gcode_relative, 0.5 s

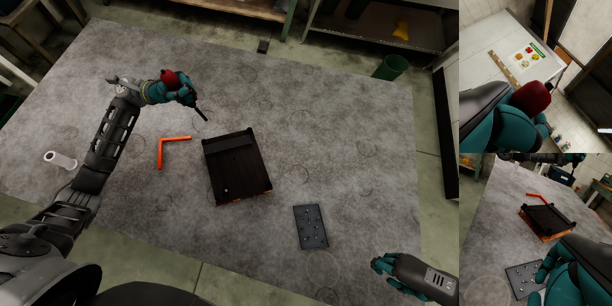R 261 -372 178, -13 5 -99, 34 94 0, 5, tips 18 32 106, 18 62 108, 6 44 74, -10 40 66. L 418 213 371, -52 -83 19, -84 46 -29, 0, tips 35 -61 104, 20 -35 71, 5 -35 70, -9 -32 64. Base. Camera 211 22 738, 33 14 -93, 40 -92 0

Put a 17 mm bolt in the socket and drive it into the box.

T1 G91 G1 X0.0 Y0.0 Z0.0 A0.0 B0.0 C0.0 S6.1
M100 (base) -24.7 -2.9 -15.8
